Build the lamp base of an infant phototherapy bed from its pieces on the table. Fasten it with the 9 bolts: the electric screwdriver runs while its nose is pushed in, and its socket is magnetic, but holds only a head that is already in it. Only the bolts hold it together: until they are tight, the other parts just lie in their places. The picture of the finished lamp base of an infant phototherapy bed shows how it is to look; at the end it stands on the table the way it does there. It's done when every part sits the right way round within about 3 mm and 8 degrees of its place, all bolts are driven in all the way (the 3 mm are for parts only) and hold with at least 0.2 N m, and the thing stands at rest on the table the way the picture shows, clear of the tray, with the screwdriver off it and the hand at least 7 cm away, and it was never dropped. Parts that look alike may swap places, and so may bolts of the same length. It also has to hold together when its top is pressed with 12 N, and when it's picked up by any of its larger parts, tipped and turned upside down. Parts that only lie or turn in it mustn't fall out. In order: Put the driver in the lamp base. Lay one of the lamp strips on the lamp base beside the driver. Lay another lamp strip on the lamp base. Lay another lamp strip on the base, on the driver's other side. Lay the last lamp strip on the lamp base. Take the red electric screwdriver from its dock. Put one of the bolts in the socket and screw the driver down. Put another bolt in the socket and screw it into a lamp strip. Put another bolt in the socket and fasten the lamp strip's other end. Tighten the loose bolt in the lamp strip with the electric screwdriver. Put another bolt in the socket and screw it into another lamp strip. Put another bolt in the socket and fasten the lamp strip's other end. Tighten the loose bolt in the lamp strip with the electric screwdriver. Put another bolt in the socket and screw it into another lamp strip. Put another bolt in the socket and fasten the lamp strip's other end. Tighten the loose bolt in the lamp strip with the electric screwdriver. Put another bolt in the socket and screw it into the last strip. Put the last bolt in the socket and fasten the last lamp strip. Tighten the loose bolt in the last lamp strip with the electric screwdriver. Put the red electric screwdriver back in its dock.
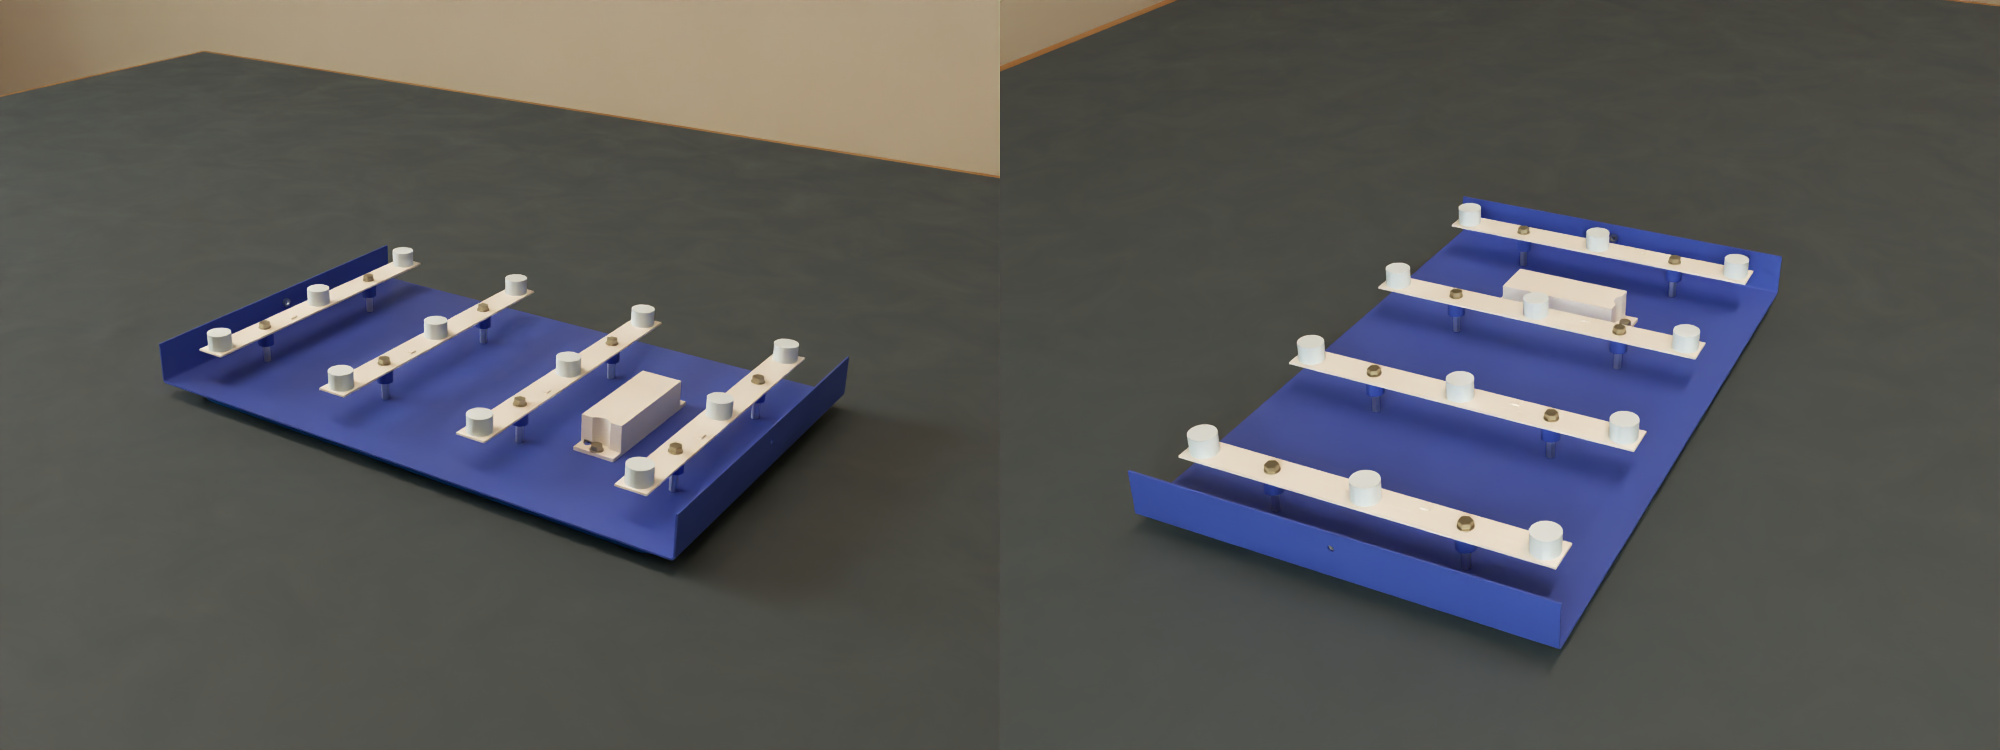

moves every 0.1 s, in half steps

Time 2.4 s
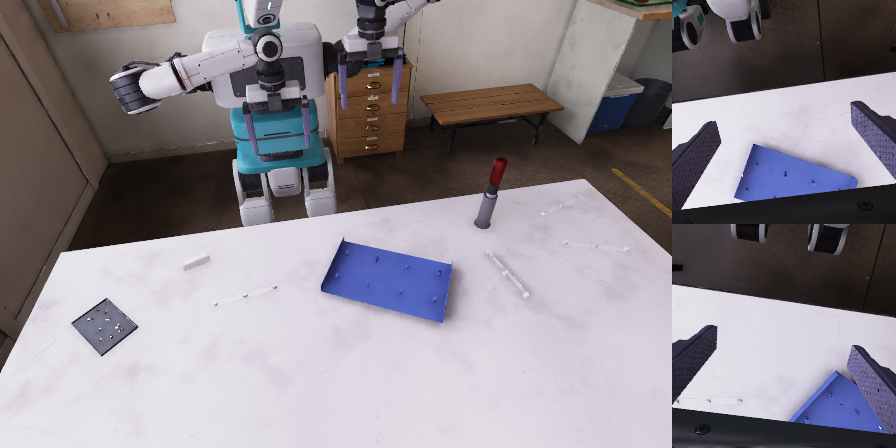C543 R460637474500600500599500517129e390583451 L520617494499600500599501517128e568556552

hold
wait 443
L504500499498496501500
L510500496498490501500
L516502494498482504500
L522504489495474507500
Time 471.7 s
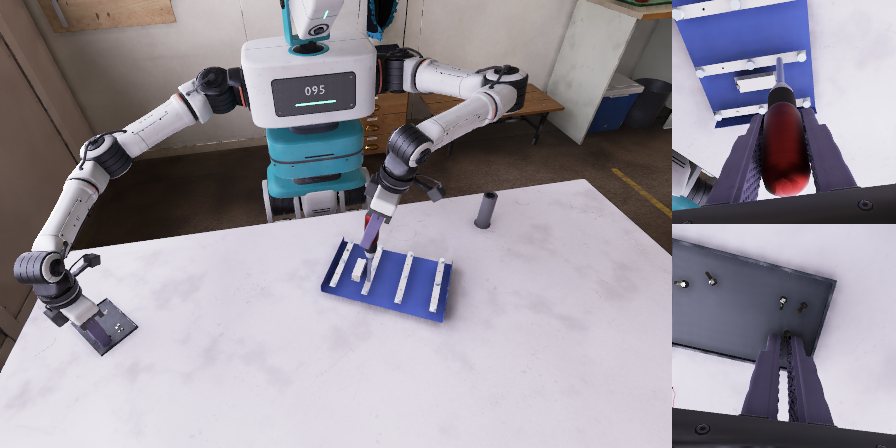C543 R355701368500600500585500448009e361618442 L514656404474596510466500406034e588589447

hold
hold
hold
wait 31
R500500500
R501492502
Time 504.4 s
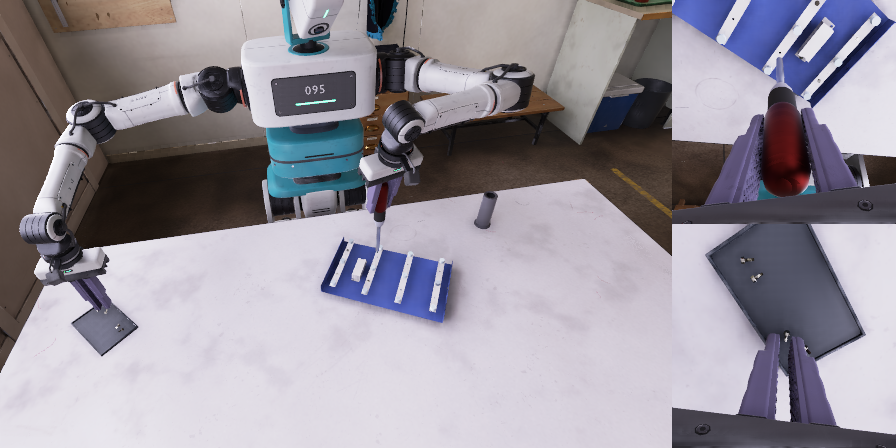C543 R347696391500600501403500476011e348606463 L522651427489596525410501457034e593590450

hold
hold
hold
hold
hold
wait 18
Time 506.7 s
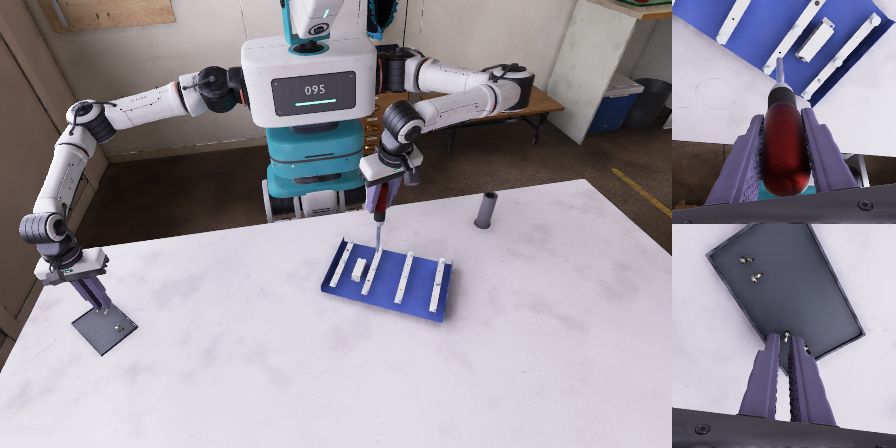C543 R347696391500600501403500476011e348606463 L522651427489596525410501457034e593590450

hold
hold
hold
hold
hold
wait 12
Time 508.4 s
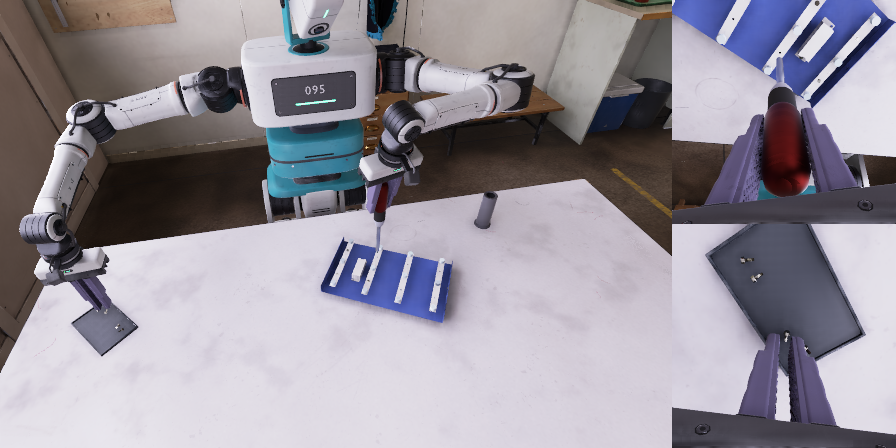C543 R347696391500600501403500476011e348606463 L522651427489596525410501457034e593590450

hold
hold
hold
hold
hold
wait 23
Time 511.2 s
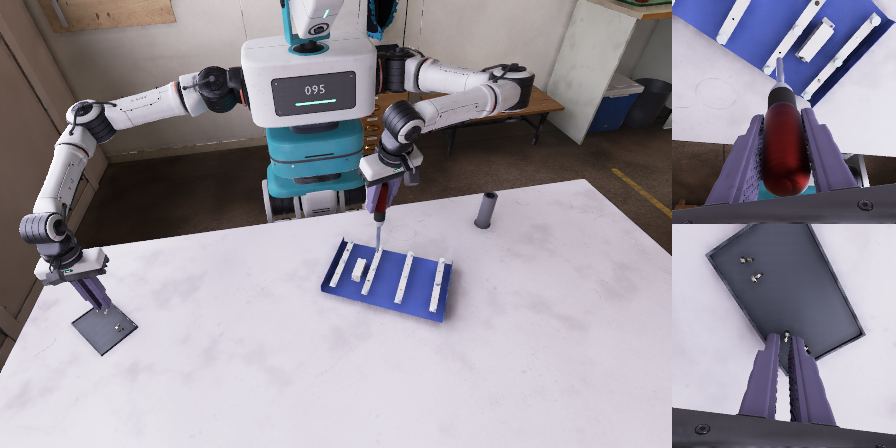C543 R347696391500600501403500476011e348606463 L522651427489596525410501457034e593590450

hold
hold
hold
hold
hold
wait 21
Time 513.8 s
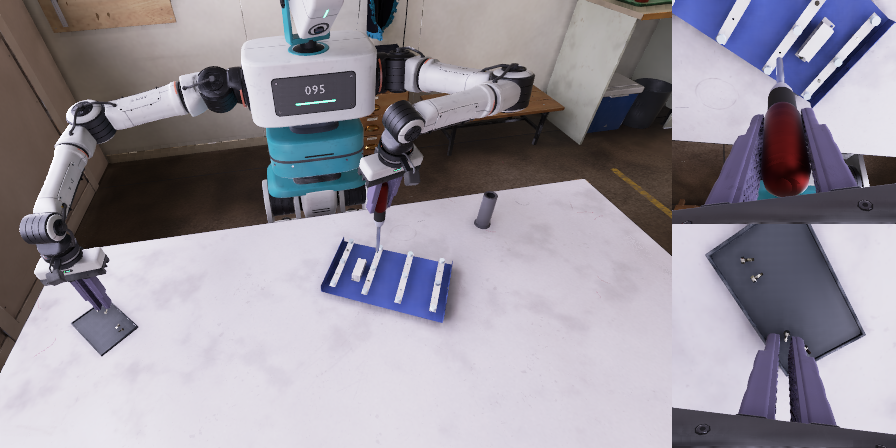C543 R347696391500600501403500476011e348606463 L522651427489596525410501457034e593590450

hold
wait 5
R499502498 L499500498
R499502496
R501506492 L500504497
R501512492 L500508497e500498500
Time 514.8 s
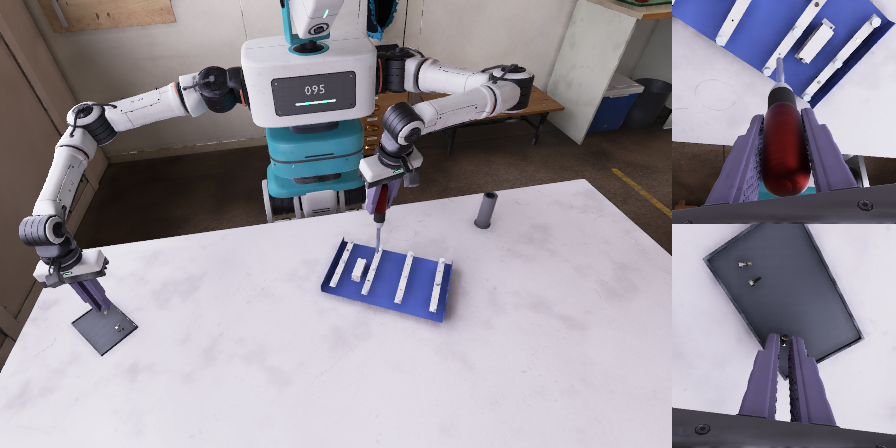C543 R347696390500600501403500476011e349607462 L522652427489596525410501457034e593590450

R499516493 L500510497
R499518496 L499508496
R499516498 L500508497
R500512500500500500490 L500506500
R500506500 L501504502
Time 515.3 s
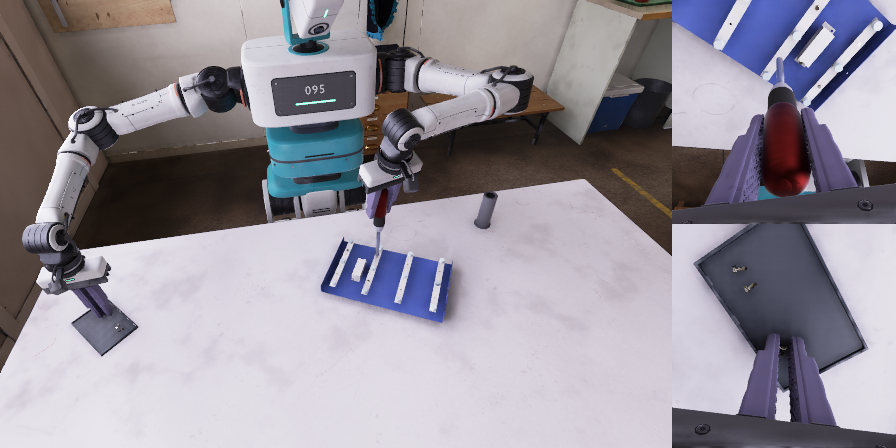C543 R347701389500600501403500476011e349609460 L522654426489596525410501457034e592590450

R500502500 L501502502
R500502500
hold
L500498500
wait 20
R500500500
R500496500 L500500500
R500490494
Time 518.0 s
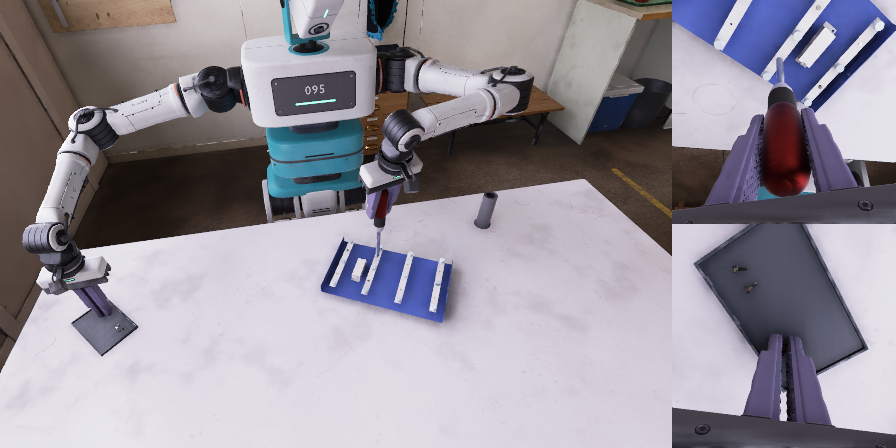C543 R347701389500600501403500476006e349609460 L522655426489596525410501457034e593591450

R501484486 L500502500
R503488479
R502498477 L499502498
R503508482e507504481 L499502498
R502512487498500501514 L500502500
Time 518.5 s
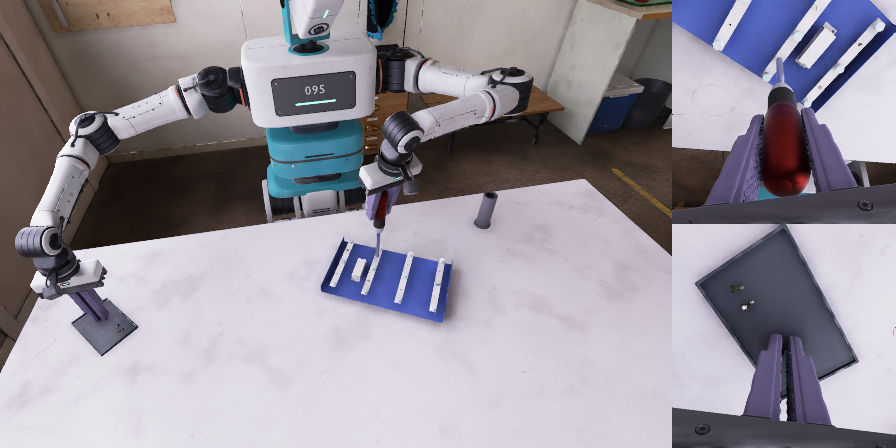C543 R348699384500600501403500476006e351610456 L522656426489596525410501457034e592592450

R502510493498500501504
R500508500
hold
R500502500
hold
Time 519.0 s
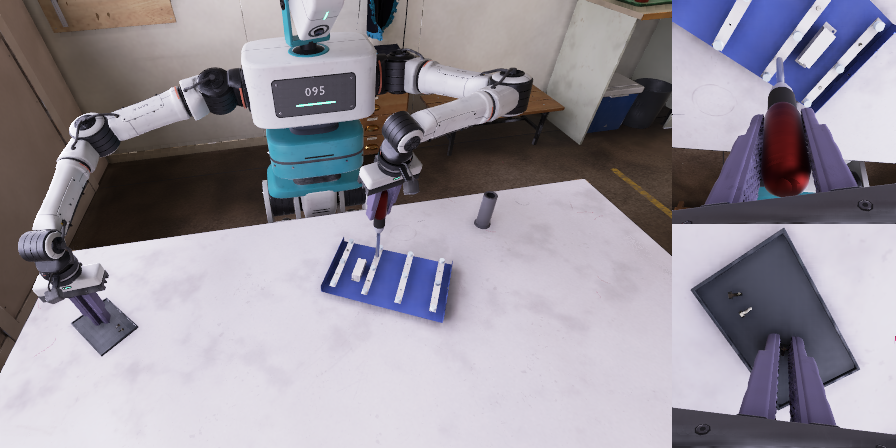C543 R348701383499600500403500476010e352611455 L522656426489596525410501457034e593592450

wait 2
R500498500
R500494500500500500503
R500486503500500500503
R499482508500500500503
R498482513500500500503
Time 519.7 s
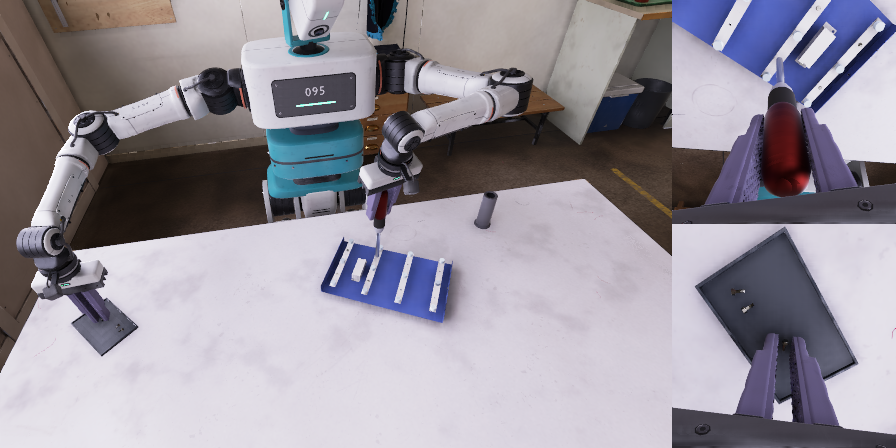C543 R348698384499600500403499476013e351610456 L522656426489596525410501457034e593592450

R498484513500500500495
R498490510
R498494507
R500498503502500499504
hold
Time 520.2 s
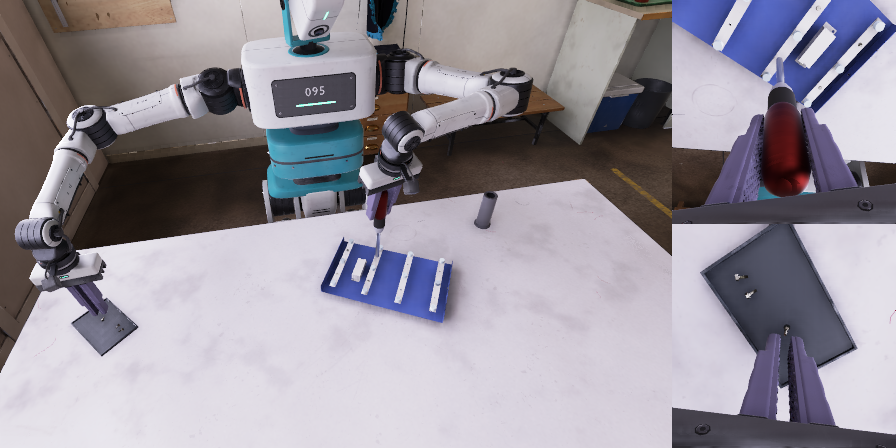C543 R347696387500600501403500476006e350608459 L522656426489596525410501457034e593592450

hold
hold
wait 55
R500502500500502500500 L502504499
R500504500500504500500
R498508501500506500500 L500506497
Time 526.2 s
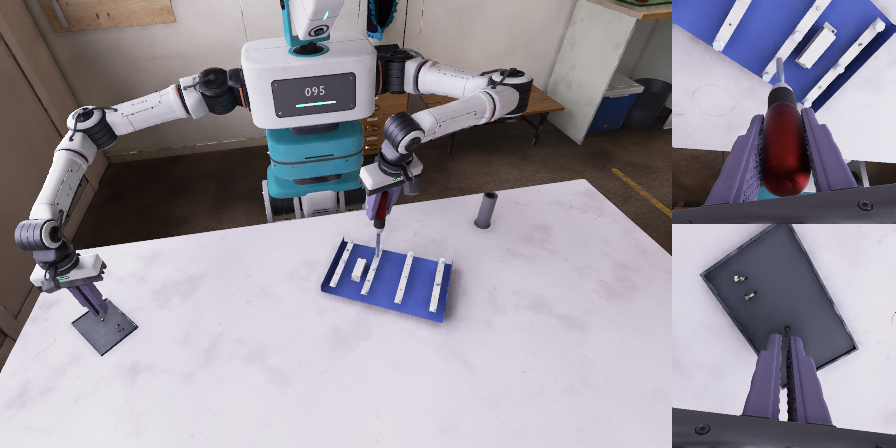C543 R347696387500600501402500478007e350608459 L522656426489596525410501457034e593592450

R498514501500506500500 L502508496
R500518500500504500500 L502510496
R500518500500504500500 L502510496
R500514500
R502510499 L502508496497500500500
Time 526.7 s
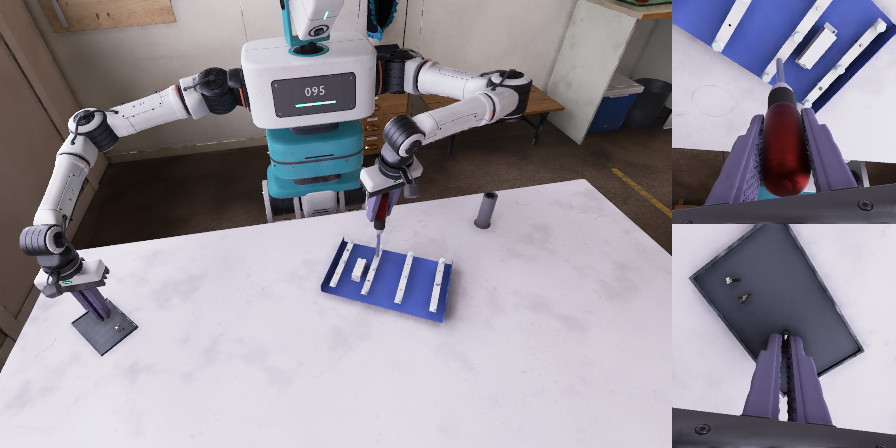C543 R347700387500600501402500481007e350609458 L522657426489596526410501457034e592592450

hold
hold
R500502500500500500493
hold
L500508497
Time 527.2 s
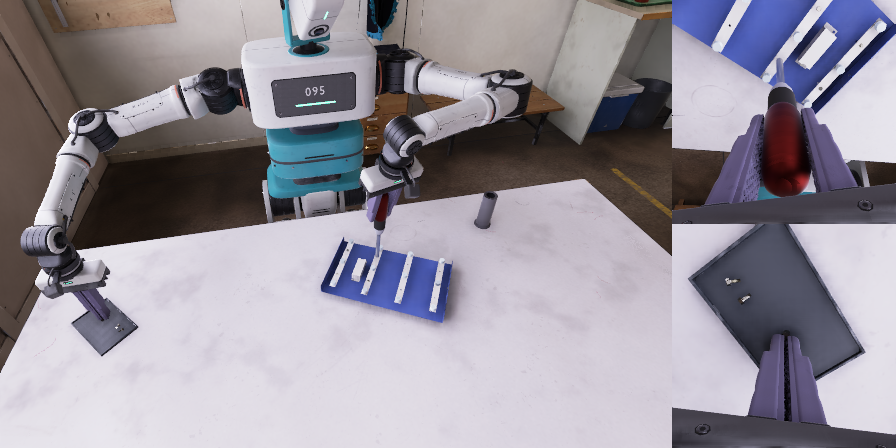C543 R347701387500600500402500481002e350610458 L522657425488596526410501457034e592593450

hold
hold
L503506497
hold
hold
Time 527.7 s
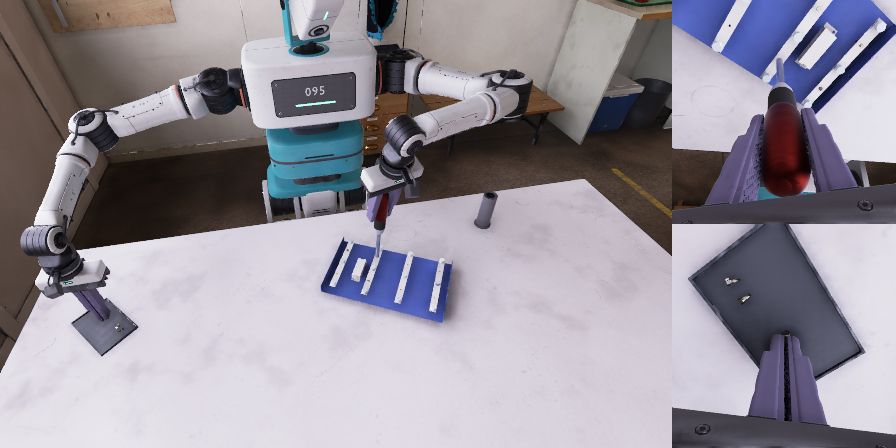C543 R347701387500600501402500481002e350610458 L522657426488596526410500457034e593593450

hold
L500508497
hold
hold
hold
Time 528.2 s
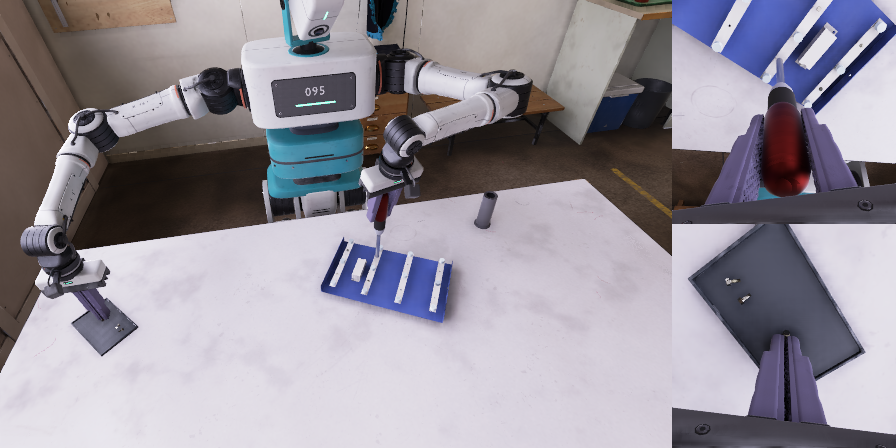C543 R347701387500600501402500481002e350610458 L522657426488596526410501457034e593593450

hold
hold
hold
L500508497
hold
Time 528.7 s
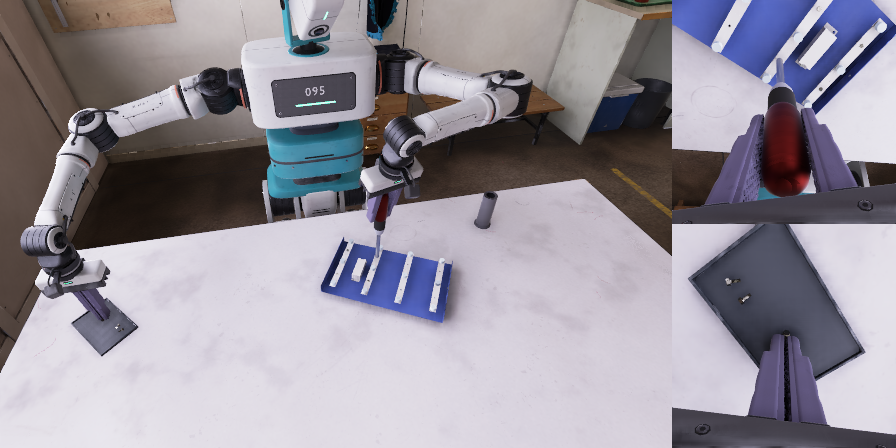C543 R347701387500600501402500481002e350610458 L522657426488596526410501457034e593593450

hold
hold
hold
L500508497
hold
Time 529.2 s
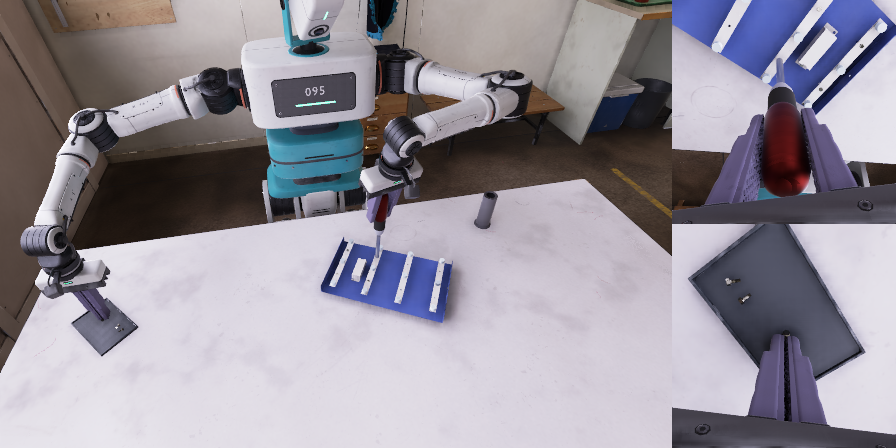C543 R347701387500600501402500481002e350610458 L522657426489596526410501457034e593593450

hold
hold
L502508496
hold
hold
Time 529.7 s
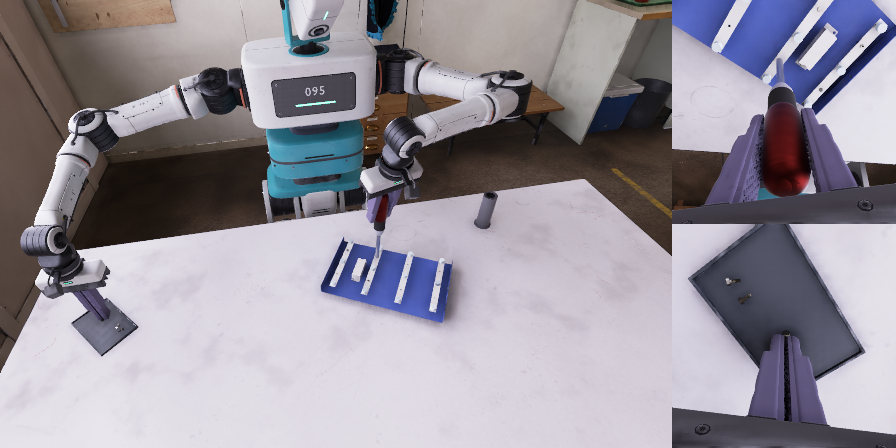C543 R347701387500600501402500481002e350610458 L522658426488596526410501456034e593593450

hold
hold
hold
hold
hold
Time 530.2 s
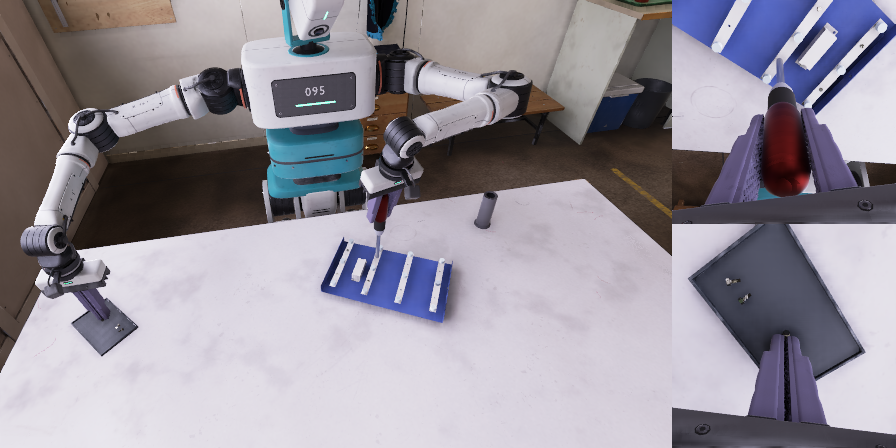C543 R347701387500600501402500481002e350610458 L522658426488596526410501457034e593593450

hold
L500506497
L502504499
L500500500
L500498500
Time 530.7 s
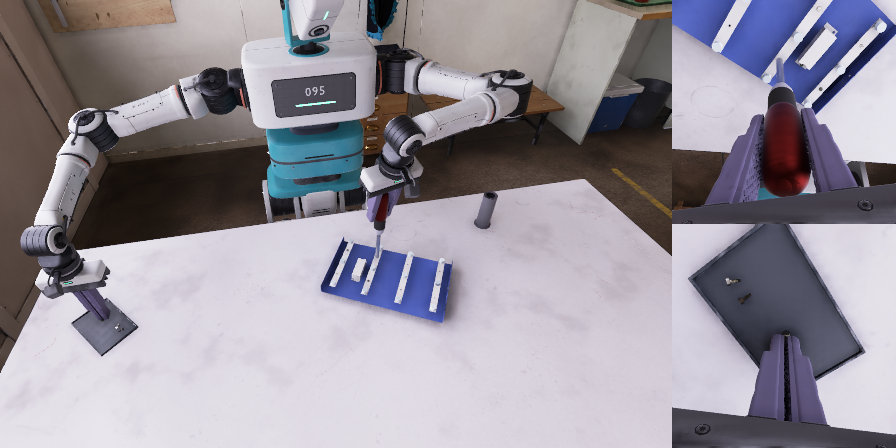C543 R347701387500600501402500481002e350610458 L522657426488596525410500457034e593593450

L498496501
L498496501
L498496501e501490502
hold
hold
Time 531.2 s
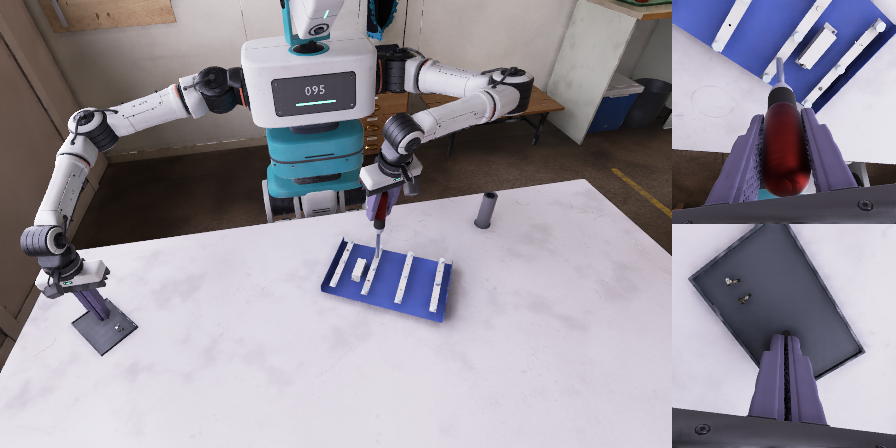C543 R347701387500600501402500482002e350609458 L522657426489596524410500457034e593591450

hold
hold
hold
hold
hold
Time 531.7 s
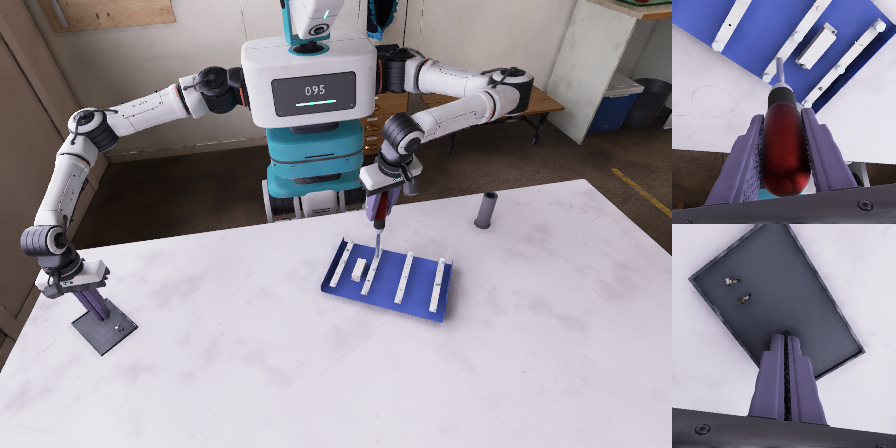C543 R347701387500600501402500482002e350609458 L522657426489596524410500457034e593591450

hold
hold
hold
hold
hold
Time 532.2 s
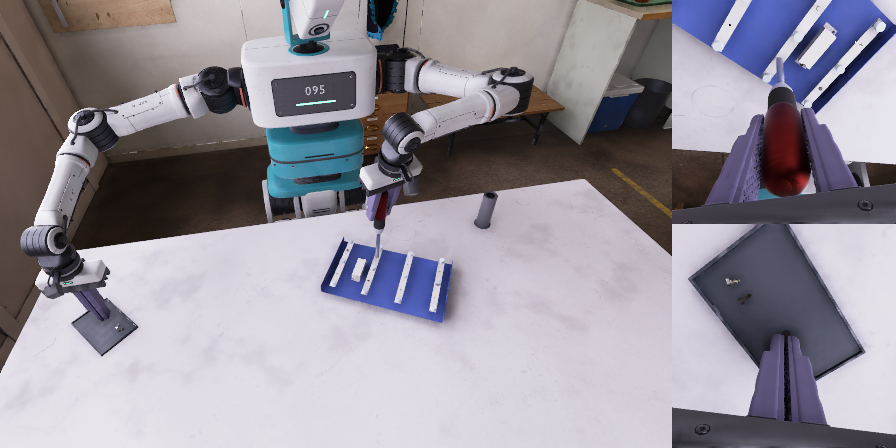C543 R347701387500600501402500482002e350609458 L522657426489596524410501457034e593591450

hold
hold
hold
hold
hold
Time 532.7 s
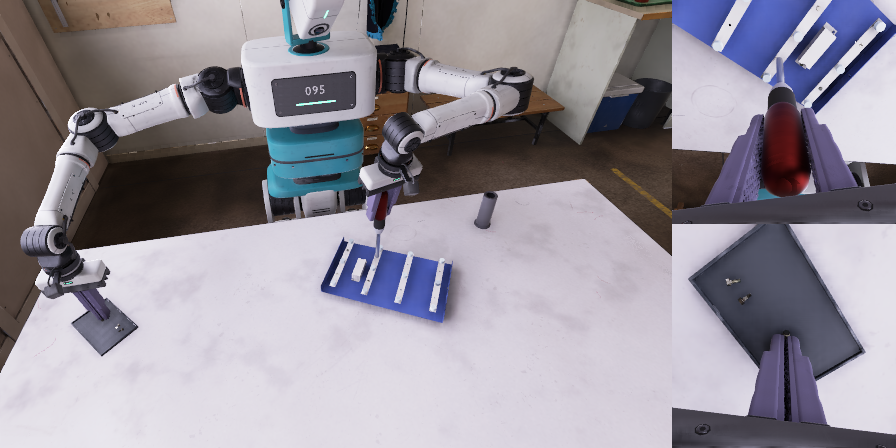C543 R347701387500600501402500481002e350609458 L522656426489596524410501457034e593591450

hold
hold
hold
hold
hold
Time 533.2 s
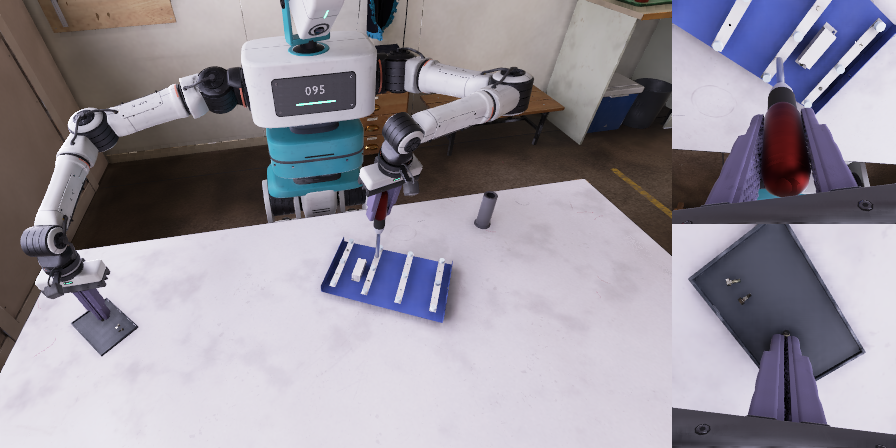C543 R347701387500600501402500481002e350609458 L522656426489596524410501457034e593591450

hold
hold
hold
hold
hold
